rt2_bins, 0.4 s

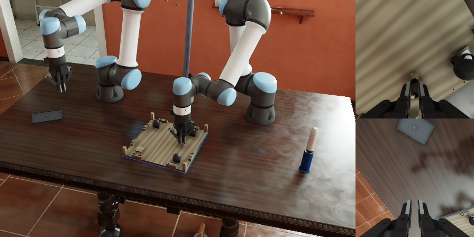R 465 -449 276, 0 0 -100, -87 50 0, 11. L 413 87 52, 0 1 -100, -69 72 1, 12. Camera 1724 401 1075, -80 -20 -56, -25 97 1

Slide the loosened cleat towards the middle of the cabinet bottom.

0 128 128 128 128 128 128 222 129 115 123 128 128 128 232
